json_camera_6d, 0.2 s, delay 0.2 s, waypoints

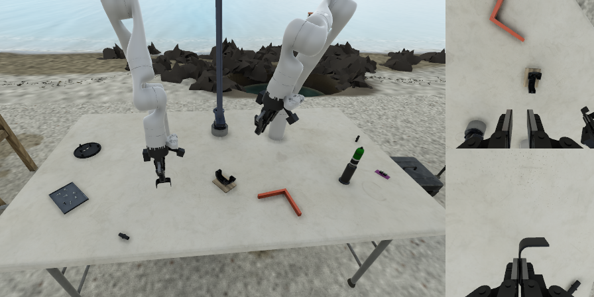R -240 107 856, -1 87 50, 21 49 -85, 2. L 138 -75 771, -23 67 70, -67 41 -61, 18. Camera 741, 2 -78 -62
{"right": {"position": [-0.240, 0.107, 0.856], "rotation": [0.977, -0.093, 0.191, 0.212, 0.487, -0.847], "gripper": 0.002}, "left": {"position": [0.138, -0.075, 0.771], "rotation": [0.705, 0.614, -0.356, -0.672, 0.415, -0.614], "gripper": 0.018}}

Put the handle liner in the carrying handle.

{"right": {"position": [-0.218, 0.069, 0.820], "rotation": [0.748, -0.226, 0.624, 0.663, 0.243, -0.708], "gripper": 0.000}, "left": {"position": [0.101, -0.050, 0.770], "rotation": [0.887, 0.452, 0.100, -0.272, 0.684, -0.677], "gripper": 0.018}}
